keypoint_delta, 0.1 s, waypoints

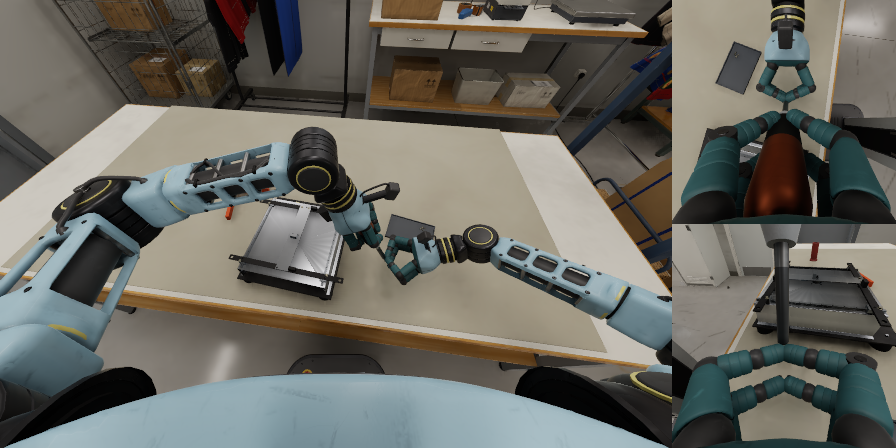R 119 528 247, -91 42 0, 1 1 100, 0, tips 19 -5 109, 19 5 108, -19 6 110, -19 -6 110. L 67 398 248, 44 90 3, 2 3 -100, 5, tips 21 10 128, 19 -11 129, -19 -2 129, -19 7 130. Base. Head 0 55. Camera 624, 0 82 57, 100 0 0

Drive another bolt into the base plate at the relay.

R497497500502502500502502500t500502498i500497498m500495497r500505496 L502501500498501504498502495t497485492i500527483m500526481r500469479 B500500500 E497500
